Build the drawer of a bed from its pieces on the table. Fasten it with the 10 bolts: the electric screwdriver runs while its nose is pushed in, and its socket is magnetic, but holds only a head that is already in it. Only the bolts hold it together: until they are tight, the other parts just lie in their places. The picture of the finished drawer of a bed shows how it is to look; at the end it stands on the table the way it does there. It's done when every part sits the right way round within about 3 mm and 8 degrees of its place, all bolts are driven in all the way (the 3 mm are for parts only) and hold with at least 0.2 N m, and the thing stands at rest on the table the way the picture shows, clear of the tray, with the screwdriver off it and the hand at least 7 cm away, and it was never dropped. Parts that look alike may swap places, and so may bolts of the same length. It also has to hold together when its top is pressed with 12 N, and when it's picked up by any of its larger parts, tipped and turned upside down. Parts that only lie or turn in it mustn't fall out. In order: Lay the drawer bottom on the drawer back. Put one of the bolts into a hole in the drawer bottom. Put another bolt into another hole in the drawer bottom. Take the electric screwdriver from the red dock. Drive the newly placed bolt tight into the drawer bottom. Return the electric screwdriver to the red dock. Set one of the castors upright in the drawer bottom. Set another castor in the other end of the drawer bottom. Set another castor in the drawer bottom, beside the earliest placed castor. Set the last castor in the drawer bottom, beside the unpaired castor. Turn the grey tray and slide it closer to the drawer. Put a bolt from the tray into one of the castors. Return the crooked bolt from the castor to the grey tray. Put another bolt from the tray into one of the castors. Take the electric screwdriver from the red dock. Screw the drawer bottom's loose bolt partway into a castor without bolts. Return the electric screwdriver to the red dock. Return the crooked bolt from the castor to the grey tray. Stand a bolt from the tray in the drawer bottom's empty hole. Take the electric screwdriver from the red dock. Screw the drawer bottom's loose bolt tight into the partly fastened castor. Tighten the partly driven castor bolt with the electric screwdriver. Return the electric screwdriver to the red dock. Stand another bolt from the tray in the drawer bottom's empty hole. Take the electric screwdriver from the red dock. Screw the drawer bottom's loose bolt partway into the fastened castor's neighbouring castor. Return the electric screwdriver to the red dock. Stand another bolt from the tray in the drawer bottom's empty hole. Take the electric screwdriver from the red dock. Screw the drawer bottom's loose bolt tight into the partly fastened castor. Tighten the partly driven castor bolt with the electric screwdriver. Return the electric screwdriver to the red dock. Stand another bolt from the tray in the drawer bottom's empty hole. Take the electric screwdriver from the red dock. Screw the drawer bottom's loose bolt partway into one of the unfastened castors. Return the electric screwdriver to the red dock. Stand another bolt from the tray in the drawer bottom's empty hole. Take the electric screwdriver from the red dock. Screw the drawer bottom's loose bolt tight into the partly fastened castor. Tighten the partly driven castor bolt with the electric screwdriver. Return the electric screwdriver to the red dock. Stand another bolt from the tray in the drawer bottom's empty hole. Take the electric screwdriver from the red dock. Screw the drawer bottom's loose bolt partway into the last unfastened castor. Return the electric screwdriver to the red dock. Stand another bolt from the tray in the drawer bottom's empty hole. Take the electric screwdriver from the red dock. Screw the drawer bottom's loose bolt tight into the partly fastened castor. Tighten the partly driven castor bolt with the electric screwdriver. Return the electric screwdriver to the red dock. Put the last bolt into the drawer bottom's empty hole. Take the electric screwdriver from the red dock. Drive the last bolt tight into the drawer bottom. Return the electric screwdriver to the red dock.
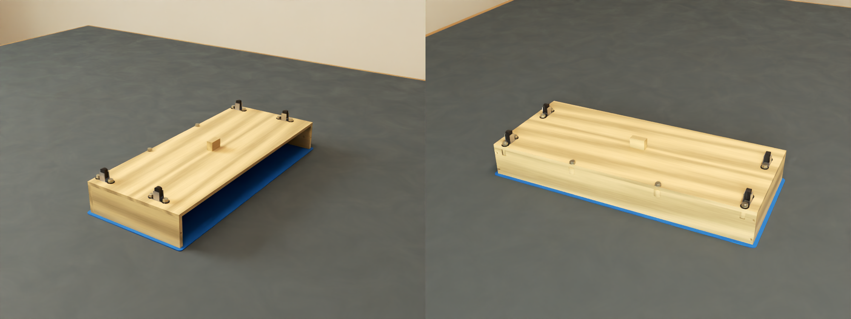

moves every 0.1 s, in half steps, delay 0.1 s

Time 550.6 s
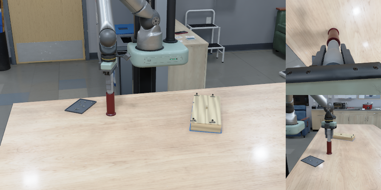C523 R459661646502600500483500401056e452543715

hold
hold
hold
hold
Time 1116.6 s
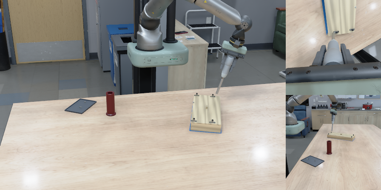C523 R595648671478597503404478517035e528551687

R490488503499500493500
hold
hold
hold
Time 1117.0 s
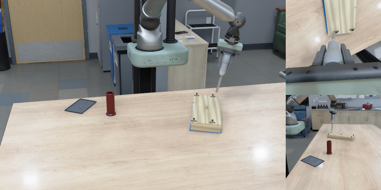C523 R593646671482598502403482517035e525548688

hold
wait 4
R493490498
R482474497499502498500
R462464492499508498500
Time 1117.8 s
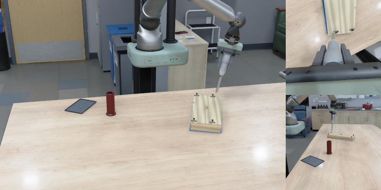C523 R592645671482598502403482517035e523546689

R440466487500516497500
R422474484500524497500e434468521
R411478483499530498500
R411484480499534498500
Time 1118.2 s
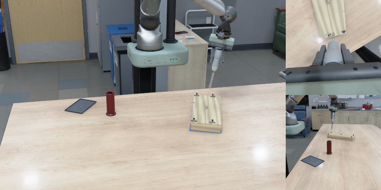C523 R578638668485599504406485531035e509539694

R414488480500534497500e439474527
R414488478500534497500
R412488482499536498500
R413488486499536498500e451476538
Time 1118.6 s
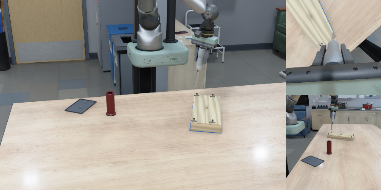C523 R559636663489599507417487555035e497533701

R414490483496534498500
R412490482496534498500
R412490484499534498500e461484537
R412490484499534498500
